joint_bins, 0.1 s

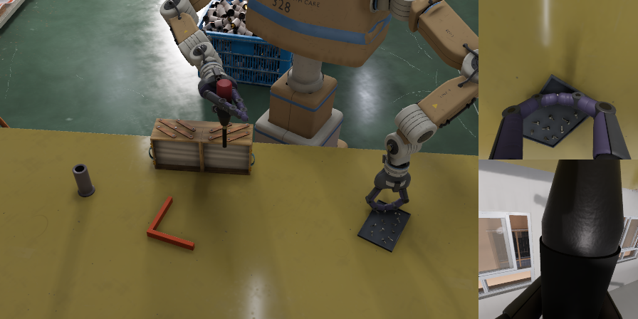R joints 68 8 -73 72 0 -10 -27, 612 105 1115, 64 76 0, -76 64 -1, 0, tips 0 23 143, 0 30 158. L joints 70 63 -96 94 -64 -16 66, 350 446 762, 7 5 -100, -60 80 0, 0, tips 0 6 130, 0 -7 130. Torso joints 499. Base. Camera 1282 576 1781, -60 -39 -70, -56 83 1

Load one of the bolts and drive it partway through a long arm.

128 128 128 128 128 128 128 0 128 128 128 128 128 128 131 129 130 131 123 129 130 0 128 128 128 128 128 128 128 128 128 128
